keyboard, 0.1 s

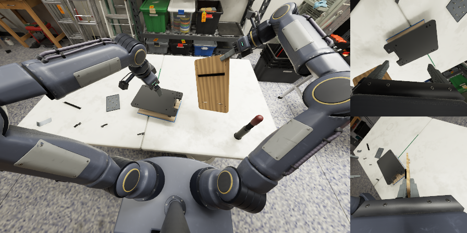R 236 335 542, -58 76 27, 69 29 66, 7. L -110 392 411, 8 93 36, -69 -21 69, 106. Base. Camera 694, 0 85 52, 100 0 0

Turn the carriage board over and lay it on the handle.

R> a17 f11 s10 k3 q3 j3 x7 L> d20 f6 w1 i2 e5
